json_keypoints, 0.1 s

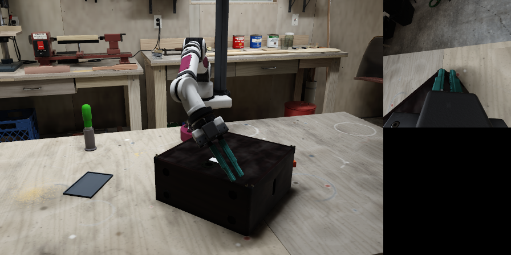R 653 -103 169, 57 37 -74, 1 -90 -44, 10. Camera 1333 -389 553, -91 24 -34, 26 97 0
{"arm": {"points": [584.6, -146.7, 257.2, 652.7, -89.0, 175.7, 653.0, -116.1, 162.4]}}

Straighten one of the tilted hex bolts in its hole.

{"arm": {"points": [594.3, -138.2, 247.4, 663.2, -74.8, 170.9, 669.3, -102.1, 159.7]}}
